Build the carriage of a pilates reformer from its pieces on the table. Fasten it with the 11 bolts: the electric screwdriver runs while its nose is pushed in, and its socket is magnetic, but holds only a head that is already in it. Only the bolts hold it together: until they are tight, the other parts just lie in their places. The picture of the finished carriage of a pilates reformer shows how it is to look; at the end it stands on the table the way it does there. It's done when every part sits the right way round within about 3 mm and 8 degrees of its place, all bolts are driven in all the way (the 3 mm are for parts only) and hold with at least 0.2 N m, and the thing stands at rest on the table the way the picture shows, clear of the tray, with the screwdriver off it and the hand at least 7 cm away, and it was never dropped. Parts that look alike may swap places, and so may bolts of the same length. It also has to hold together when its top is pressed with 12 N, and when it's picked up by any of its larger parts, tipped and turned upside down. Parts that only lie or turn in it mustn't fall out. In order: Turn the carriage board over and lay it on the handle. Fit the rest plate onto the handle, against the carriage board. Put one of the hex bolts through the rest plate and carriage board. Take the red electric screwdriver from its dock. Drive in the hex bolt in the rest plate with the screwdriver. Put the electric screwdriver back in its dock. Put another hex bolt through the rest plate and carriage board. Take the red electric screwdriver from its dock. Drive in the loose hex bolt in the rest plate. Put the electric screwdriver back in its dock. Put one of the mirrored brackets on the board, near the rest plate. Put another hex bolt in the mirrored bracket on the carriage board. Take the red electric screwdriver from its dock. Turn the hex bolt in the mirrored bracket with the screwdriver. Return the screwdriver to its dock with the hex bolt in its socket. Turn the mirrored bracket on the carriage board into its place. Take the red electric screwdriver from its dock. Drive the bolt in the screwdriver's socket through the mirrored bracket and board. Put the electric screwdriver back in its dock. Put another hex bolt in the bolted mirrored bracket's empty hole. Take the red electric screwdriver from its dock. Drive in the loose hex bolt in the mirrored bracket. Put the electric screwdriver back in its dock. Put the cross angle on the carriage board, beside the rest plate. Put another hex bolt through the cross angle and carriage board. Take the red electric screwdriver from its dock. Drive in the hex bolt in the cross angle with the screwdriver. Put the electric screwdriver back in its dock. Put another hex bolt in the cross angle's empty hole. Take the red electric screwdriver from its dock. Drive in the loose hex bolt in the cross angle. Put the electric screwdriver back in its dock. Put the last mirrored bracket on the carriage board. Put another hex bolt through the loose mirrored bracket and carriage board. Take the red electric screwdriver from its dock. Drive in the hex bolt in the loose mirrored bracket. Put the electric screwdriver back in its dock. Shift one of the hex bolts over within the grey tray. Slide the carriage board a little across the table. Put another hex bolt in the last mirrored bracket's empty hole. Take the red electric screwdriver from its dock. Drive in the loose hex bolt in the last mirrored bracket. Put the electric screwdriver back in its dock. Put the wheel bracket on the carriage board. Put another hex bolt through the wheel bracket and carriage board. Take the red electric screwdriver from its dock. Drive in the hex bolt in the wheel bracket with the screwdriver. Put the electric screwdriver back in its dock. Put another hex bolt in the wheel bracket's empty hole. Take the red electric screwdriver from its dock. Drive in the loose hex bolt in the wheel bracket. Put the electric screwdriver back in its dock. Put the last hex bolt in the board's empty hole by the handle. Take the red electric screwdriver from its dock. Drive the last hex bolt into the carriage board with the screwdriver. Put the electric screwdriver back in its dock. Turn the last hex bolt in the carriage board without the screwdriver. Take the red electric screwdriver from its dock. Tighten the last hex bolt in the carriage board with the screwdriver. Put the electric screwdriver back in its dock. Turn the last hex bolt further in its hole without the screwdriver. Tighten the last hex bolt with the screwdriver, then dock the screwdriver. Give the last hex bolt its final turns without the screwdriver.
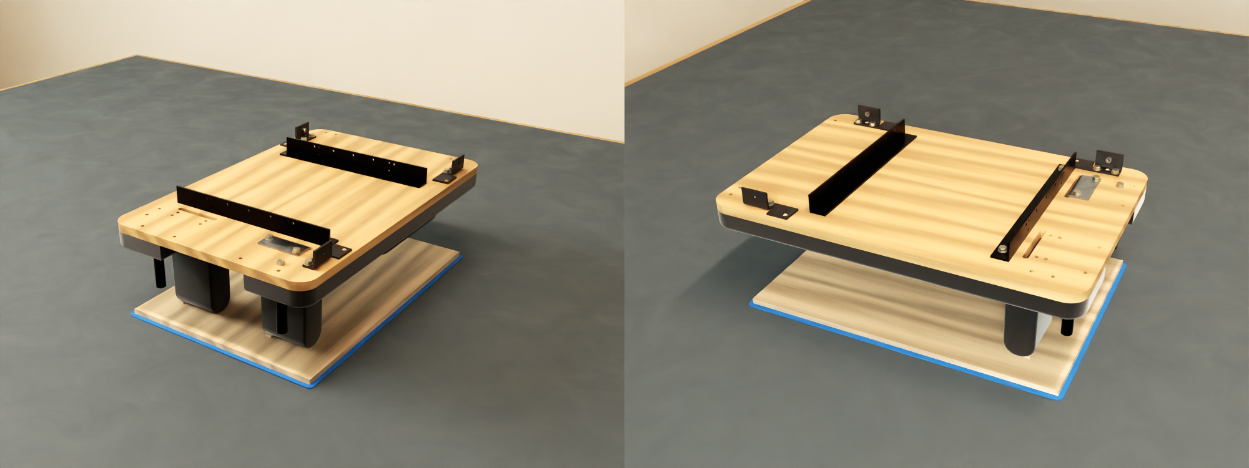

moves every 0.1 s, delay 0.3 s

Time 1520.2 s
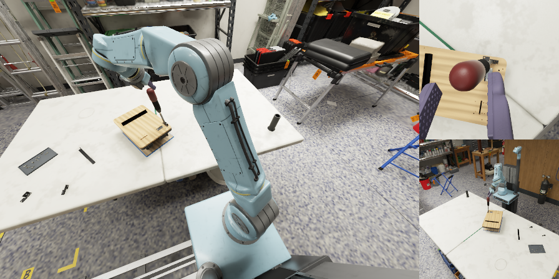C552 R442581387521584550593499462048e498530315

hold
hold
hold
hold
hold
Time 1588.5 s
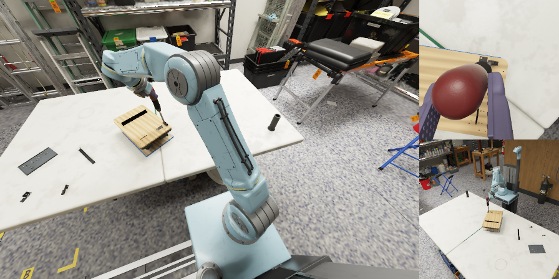C552 R440595391525587543592492462042e493538324

hold
R500500500500500500483
hold
hold
hold
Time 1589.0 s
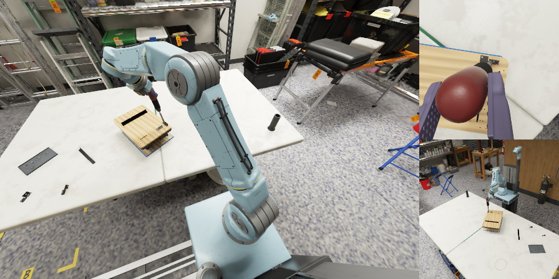C552 R439594392525588541592491462042e492538325

hold
hold
hold
hold
hold
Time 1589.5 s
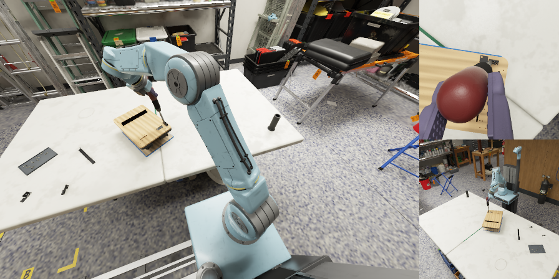C552 R439594392525588540592491462035e492538325

hold
hold
hold
hold
hold
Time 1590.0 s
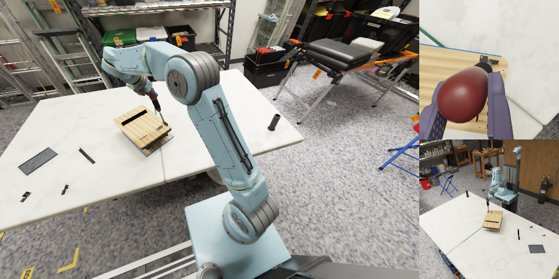C552 R439594392525588540592491462035e492538325

hold
hold
hold
hold
hold
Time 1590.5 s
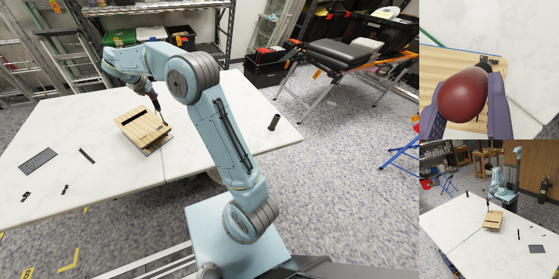C552 R439594392525588540592491462035e492538325

hold
hold
hold
hold
hold
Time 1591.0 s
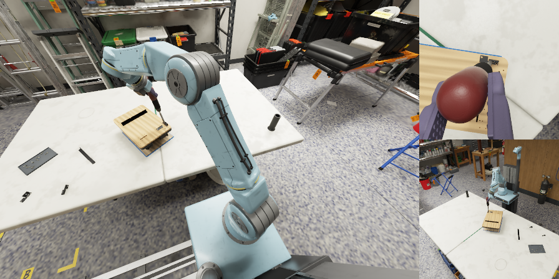C552 R439595392525588540592491462035e492538325

hold
hold
hold
hold
hold
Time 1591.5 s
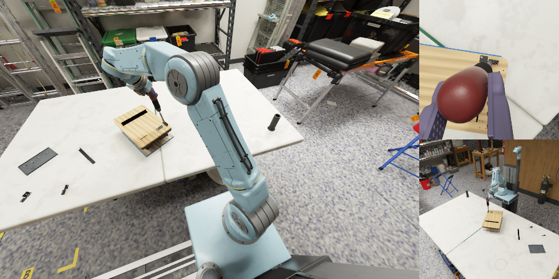C552 R439595392525588540592491462035e492538325

hold
hold
hold
hold
hold
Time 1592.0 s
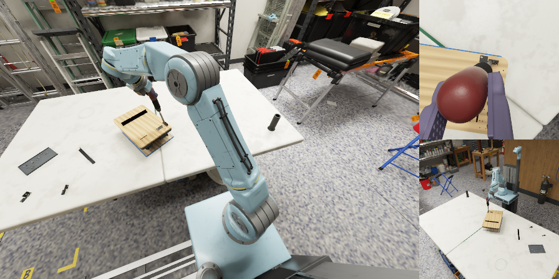C552 R439595392525588540592491462035e492538325

hold
hold
hold
hold
hold
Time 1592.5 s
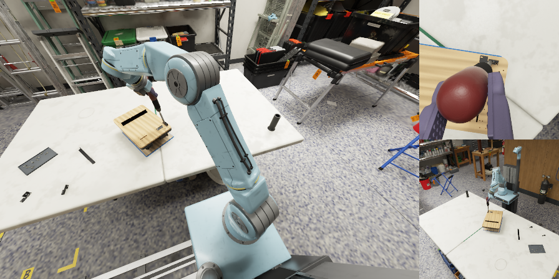C552 R439594392525588540592491462035e492538325

hold
hold
hold
hold
hold
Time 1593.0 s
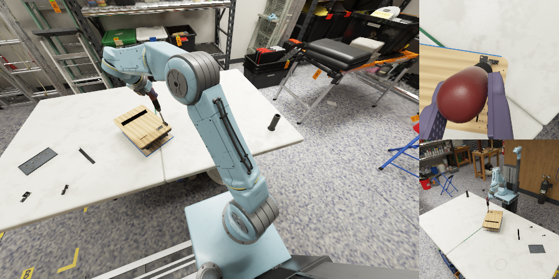C552 R439594392525588540592491462035e492538325

hold
hold
hold
hold
hold
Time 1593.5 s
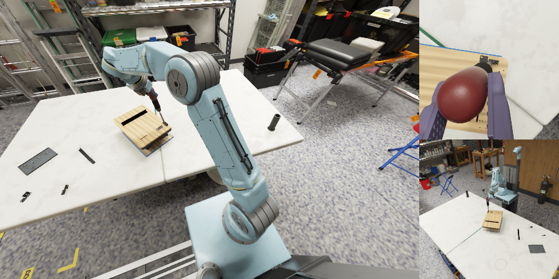C552 R439594392525588540592491462035e492538325

hold
hold
hold
hold
hold
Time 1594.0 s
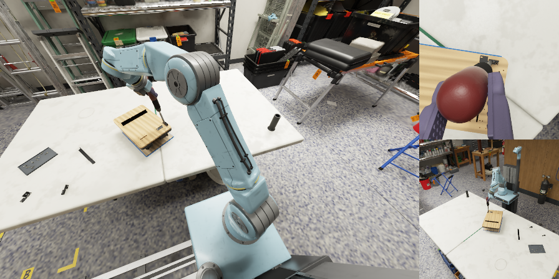C552 R439594392525588540592491462035e492538325

hold
hold
hold
hold
hold
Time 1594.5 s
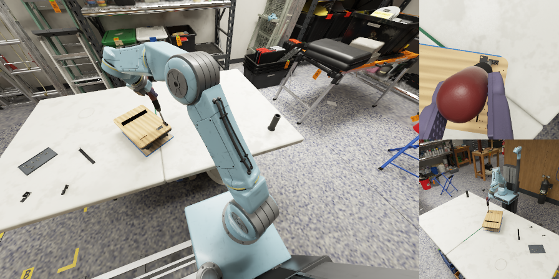C552 R439594392525588540592491462035e492538325

hold
R499500501500500499500
R496501502500500497500
R493502502500500496500
R492503502500500495500
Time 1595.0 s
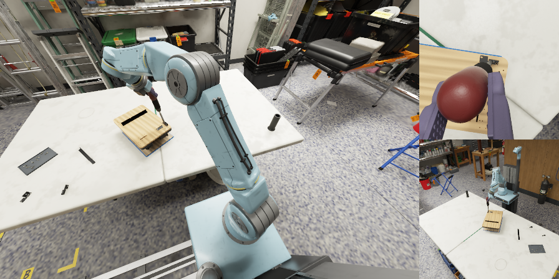C552 R439594392525588540592491462035e492538325

R491504503499500494500
R491505503499500493500
R490506502499499493500
R490507503499499492500
R488508504499499491500
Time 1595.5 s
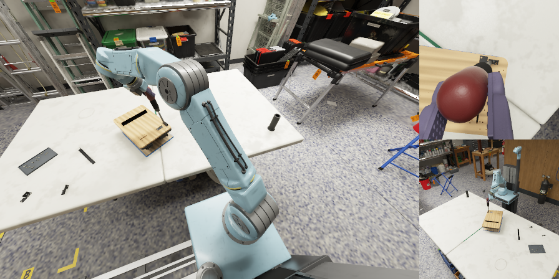C552 R436595393532587538591483462035e486543326

R487510504499500491500
R486510504499500491500
R487510503500500492500
R492507502500501493500
R492508502499500494500
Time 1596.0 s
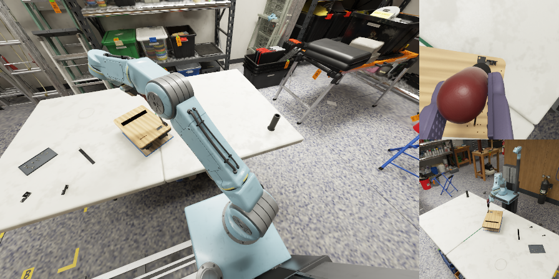C552 R431596394542583536589471464035e476552328

R492508502499499494500
hold
hold
R496509499
hold
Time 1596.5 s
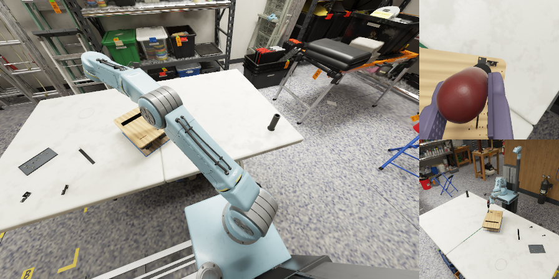C552 R427596396548580535586465462035e468562329

R497507498498498497500
hold
hold
hold
R497507497
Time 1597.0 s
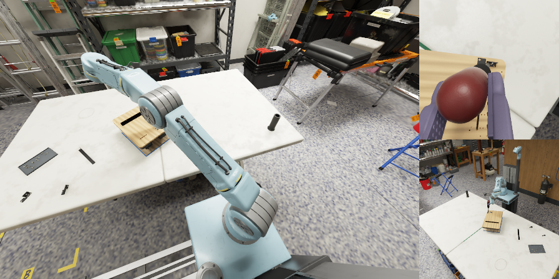C552 R427597396547580537586467462035e468561329

hold
hold
hold
hold
hold
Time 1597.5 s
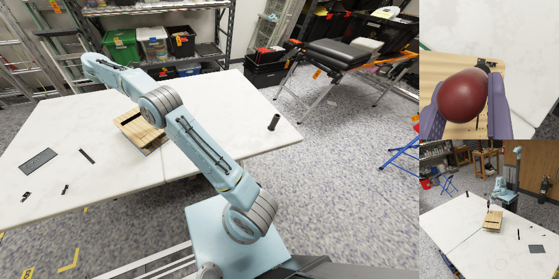C552 R427597396548580537586466462035e468561328

hold
hold
hold
hold
hold
